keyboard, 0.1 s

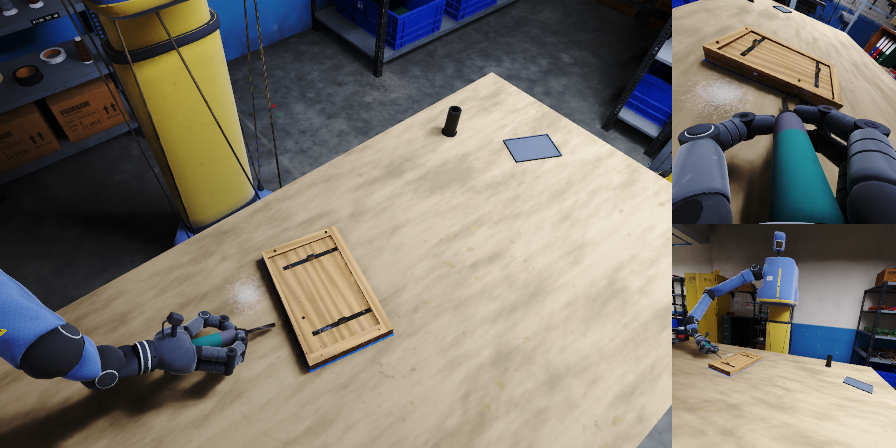R -201 906 380, 79 45 43, 57 -26 -78, 16, tips 0 -20 157, 15 19 159, -15 19 158. Base. Camera 954, 0 80 60, 100 -1 0

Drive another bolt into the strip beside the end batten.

> d1 r1 w1 e1 j2 x15
